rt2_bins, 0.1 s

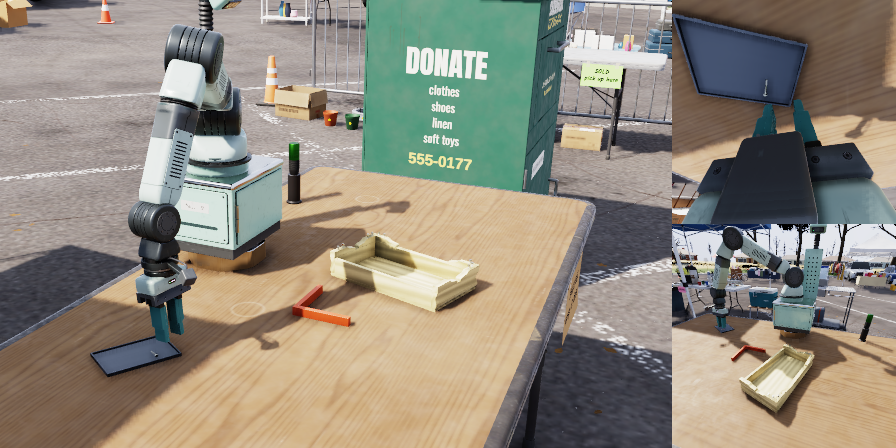R 160 -485 51, 9 -1 -100, 18 98 1, 28. Camera 987 -1631 770, -37 87 -34, 92 39 2

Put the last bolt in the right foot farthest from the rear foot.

0 124 123 125 130 133 108 179
